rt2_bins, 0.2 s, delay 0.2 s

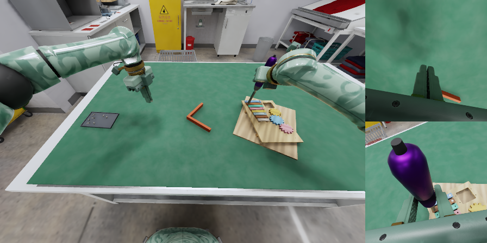R 691 -338 171, 76 -19 -62, -24 -97 0, 31. L 629 147 116, -7 -15 -99, 91 -41 0, 2. Base. Head 0 50. Camera 214 0 455, 65 0 -76, 0 -100 0

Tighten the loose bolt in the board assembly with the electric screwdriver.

0 128 128 128 128 128 128 254 128 128 128 128 128 128 255 128 128 128 128 128
